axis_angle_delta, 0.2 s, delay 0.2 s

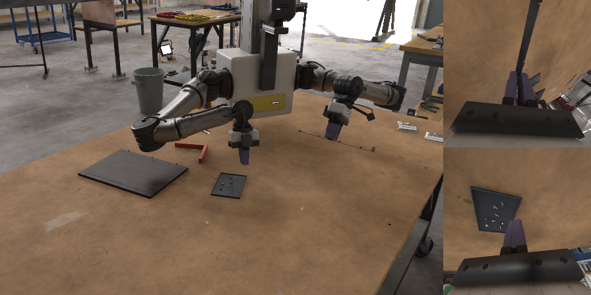R 427 -244 75, 26 -3 -96, 14 99 1, 0. L 522 28 167, 26 -43 -87, 43 -75 50, 7. Base. Camera 1528 -790 705, -83 35 -43, 38 93 2

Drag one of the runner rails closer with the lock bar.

right position: -0.2 0.5 0.6; rotation: 0.59 0.52 -0.62 7.4; gripper: 3.2
left position: -0.2 0.4 -0.2; rotation: -0.17 0.62 0.76 7.2; gripper: 0.0
base: 0.0 0.0 0.0
